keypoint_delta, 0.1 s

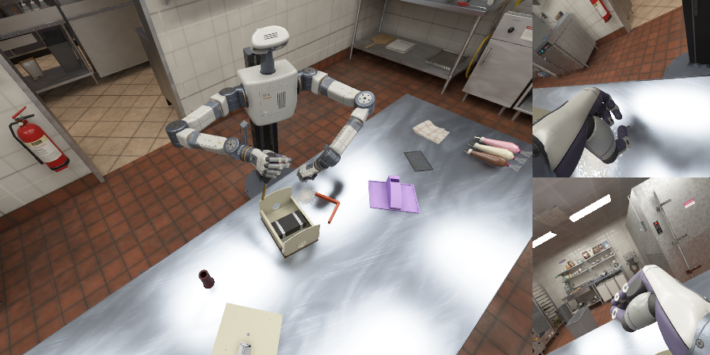R 35 642 631, 98 20 -5, 3 -38 -92, 0, tips 17 31 123, 22 43 123, 5 41 122, -10 39 74, -21 37 73. L 143 1058 901, 0 100 0, 98 0 -19, 4, tips 17 -33 106, 18 -61 107, 6 -43 74, -10 -40 66, -21 -39 60. Base. Camera 1075, -5 75 66, 100 7 0

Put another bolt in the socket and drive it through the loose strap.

R500499501500501500500501500t501503500i499496498r500502491l501502487 L501484500504500499495500501t500500500i500500500m500500500r500500500l500500500
